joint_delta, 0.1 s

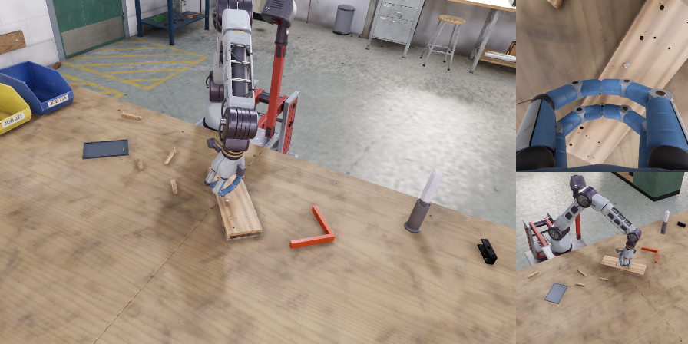R joints -32 31 92 -9 66 -128, 805 262 58, -6 -20 -98, -96 27 0, 0, tips 18 -6 130, 18 5 130, -18 7 131, -18 -7 130. Torso joints 215. Base. Camera 1561 660 764, -75 -29 -59, -42 90 9

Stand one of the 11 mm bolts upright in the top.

R468527460483492387501t500504498i500494496m500492496r500508495
